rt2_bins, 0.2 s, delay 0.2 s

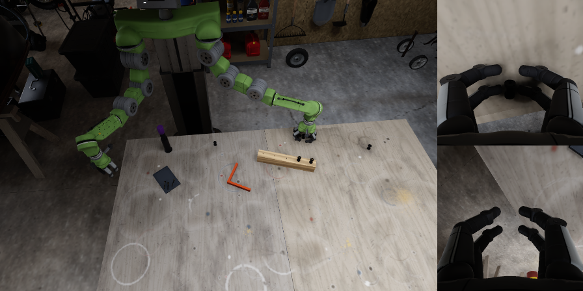R 560 -370 137, 0 -1 -100, 50 87 -1, 28, tips 18 -22 147, 18 22 147, -18 22 147, -18 -22 147. L 350 698 1, 6 -3 -100, -32 -95 1, 24, tips 18 20 130, 18 -20 131, -18 -20 131, -18 20 130. Base. Camera 1278 241 1286, -59 -3 -81, 4 100 -7

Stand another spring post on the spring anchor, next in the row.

0 128 128 128 128 128 128 198 128 128 128 128 128 128 128 128 128 128 128 128 128 128 128 128 128 128 208 128 128 128 128 128 128 128 128 128 128 128 128 128 128 128
